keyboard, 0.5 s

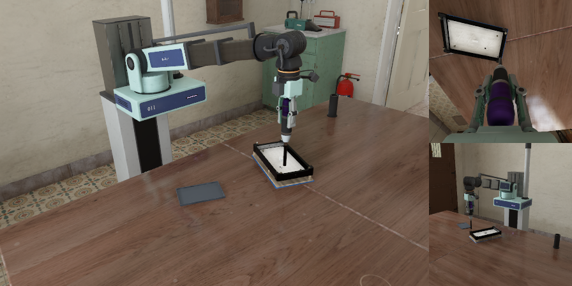R 200 422 983, 0 100 0, 47 0 -88, 32. Base. Camera 658, -2 44 90, 100 5 0

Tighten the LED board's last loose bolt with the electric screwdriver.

> a7 f8 s1 x10
